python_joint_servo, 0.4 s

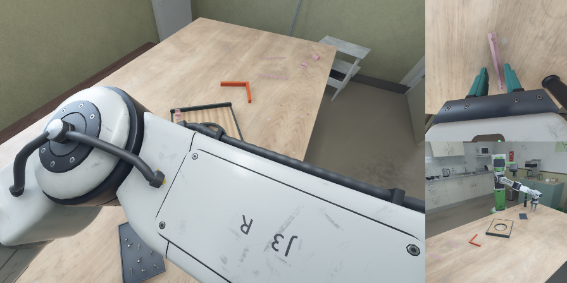R joints -28 87 -115 83 -89 65 140, 510 468 38, 0 -1 -100, -49 -87 1, 36. Torso joints 394. Base. Head -25 52. Camera 510 163 548, 56 -26 -79, -42 -91 0
arm.servo_j([-0.482, 1.525, -2.011, 1.442, -1.556, 1.133, 2.441])
arm.gripper.move(0.036)
torso.move(0.394)
base.move(0.000, 0.000, 0.000)
head.move(-0.438, 0.907)

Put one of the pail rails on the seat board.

arm.servo_j([-0.505, 1.490, -2.026, 1.406, -1.574, 1.113, 2.440])
arm.gripper.move(0.030)
